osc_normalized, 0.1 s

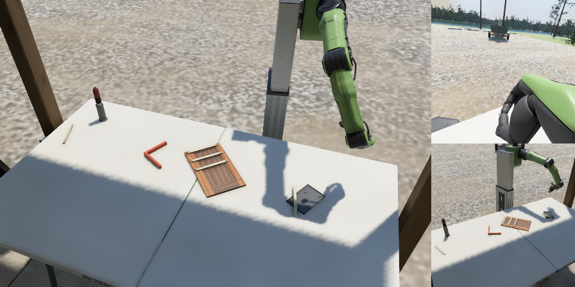R 216 -479 195, -18 44 -88, 83 54 11, 0, tips 18 39 106, 19 52 108, 7 44 68, -10 41 61. Base. Camera -177 -1716 1197, -12 75 -65, 99 15 -1

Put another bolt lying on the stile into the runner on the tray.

[0.000, 0.000, 0.000, 0.000, 0.000, 0.000, 1.00, 0.000, 0.000, 0.000, 0.000, 0.000, 0.000, 0.000, 0.000, 0.000, 0.000, 0.000, 0.000, 0.044, 0.000, 0.000]
